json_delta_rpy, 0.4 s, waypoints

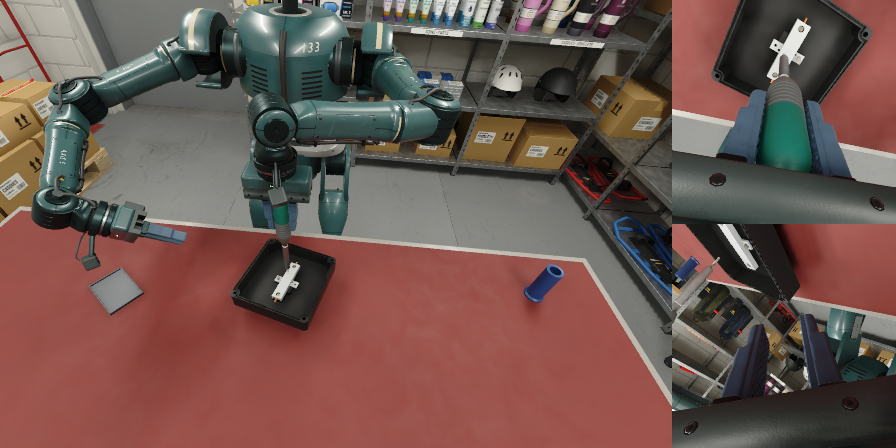R 473 -186 161, -25 79 -55, -35 -61 -71, 27. L 490 54 256, 0 0 -100, 1 -100 0, 30. Base. Camera 900 166 677, -70 -2 -71, -7 100 5

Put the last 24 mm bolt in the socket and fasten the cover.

{"right": {"position": {"x": -17.9, "y": -28.6, "z": 26.3}, "rotation": {"roll": -13.1, "pitch": -26.0, "yaw": 26.3}, "grip": 0.27}, "left": {"position": {"x": -0.4, "y": 15.0, "z": -25.4}, "rotation": {"roll": 0.1, "pitch": 0.1, "yaw": 0.0}, "grip": 0.00}}
